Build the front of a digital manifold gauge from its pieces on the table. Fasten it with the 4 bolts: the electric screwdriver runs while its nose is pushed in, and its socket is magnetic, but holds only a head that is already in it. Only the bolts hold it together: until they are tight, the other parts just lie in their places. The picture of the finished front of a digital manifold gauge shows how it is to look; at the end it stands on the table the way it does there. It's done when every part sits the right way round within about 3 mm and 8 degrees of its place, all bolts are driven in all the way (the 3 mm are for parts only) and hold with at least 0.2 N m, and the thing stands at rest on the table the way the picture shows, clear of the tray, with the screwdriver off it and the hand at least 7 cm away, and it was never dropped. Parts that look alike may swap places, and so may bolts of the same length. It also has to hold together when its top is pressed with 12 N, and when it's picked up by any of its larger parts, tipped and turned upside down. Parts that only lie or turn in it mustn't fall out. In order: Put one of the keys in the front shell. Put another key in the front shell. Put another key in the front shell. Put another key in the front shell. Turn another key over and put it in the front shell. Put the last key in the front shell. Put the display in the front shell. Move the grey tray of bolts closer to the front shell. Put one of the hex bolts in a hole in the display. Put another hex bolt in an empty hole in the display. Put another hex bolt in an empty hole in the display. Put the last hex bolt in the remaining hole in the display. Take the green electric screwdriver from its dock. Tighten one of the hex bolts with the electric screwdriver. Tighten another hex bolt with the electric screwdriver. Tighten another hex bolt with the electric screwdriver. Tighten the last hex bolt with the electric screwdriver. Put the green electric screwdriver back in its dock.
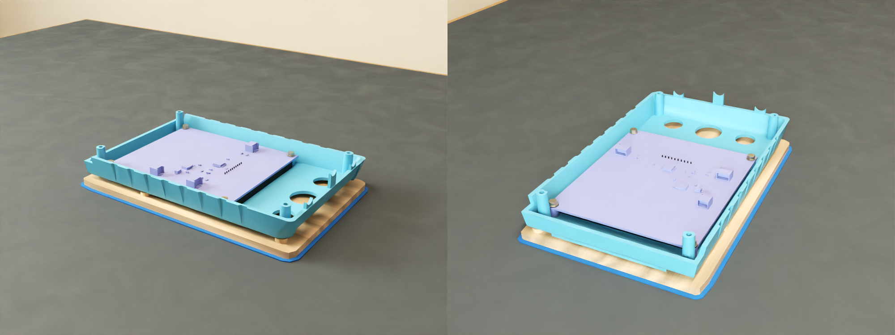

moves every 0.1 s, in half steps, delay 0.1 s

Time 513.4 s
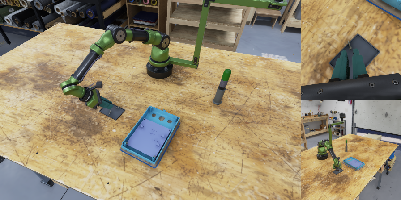C545 R446672404560576524537500407013e458595442

R500500500500498500496
R504502502503496495500
R511506503506494489500
R518510508510488481500
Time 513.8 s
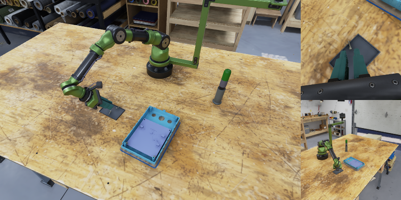C545 R446672404562574526538500408012e458597441

R523512511513484475500
R525516510513486475500
R524518508510488478500
R518516508
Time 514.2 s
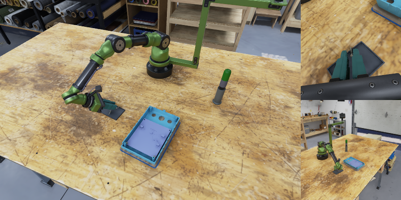C545 R451675406569563537546501411012e457606438

R514512506503498495500
R507506505
hold
hold
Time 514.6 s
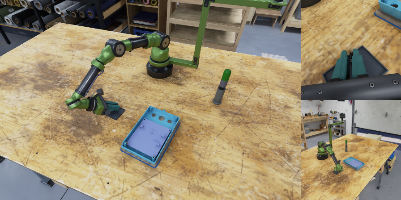C545 R454677407571557541549501413012e456609437

R500500500500500500497
R500500500500500500497
R500500500500498500506
R500500500500500500506
hold
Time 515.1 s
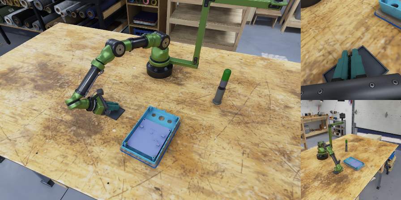C545 R453677407571557541550501413009e456609437

hold
R500500500500500500506
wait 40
R500498500
R500488500
R501472499499500501500
